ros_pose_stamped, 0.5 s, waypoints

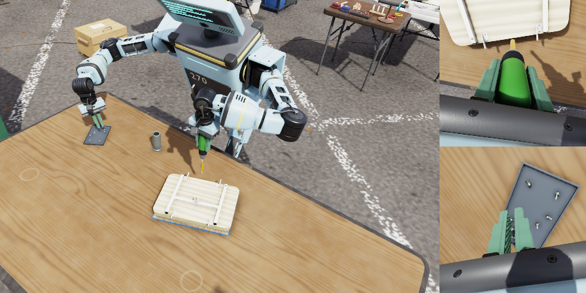R 471 -361 75, -6 24 -97, 92 -36 -15, 7. L 425 221 237, -1 0 -100, 2 -100 0, 33. Base. Camera 1232 803 1094, -64 -40 -65, -58 81 7
right_pose: {position: {x: 0.4706, y: -0.3609, z: 0.0746}, orientation: {x: -0.822, y: -0.556, z: -0.041, w: 0.117}}
right_gripper: {position: 0.0074}
left_pose: {position: {x: 0.4250, y: 0.2213, z: 0.2367}, orientation: {x: -1.000, y: -0.008, z: 0.004, w: 0.001}}
left_gripper: {position: 0.0328}
base: {forward: 0.0000, left: 0.0000, turn_left: 0.000}

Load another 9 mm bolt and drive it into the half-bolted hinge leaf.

right_pose: {position: {x: 0.4705, y: -0.4155, z: 0.0286}, orientation: {x: -0.858, y: -0.513, z: 0.000, w: 0.004}}
right_gripper: {position: 0.0087}
left_pose: {position: {x: 0.4115, y: 0.2901, z: 0.2118}, orientation: {x: -1.000, y: -0.008, z: 0.003, w: 0.003}}
left_gripper: {position: 0.0227}
base: {forward: 0.0000, left: 0.0001, turn_left: 0.000}
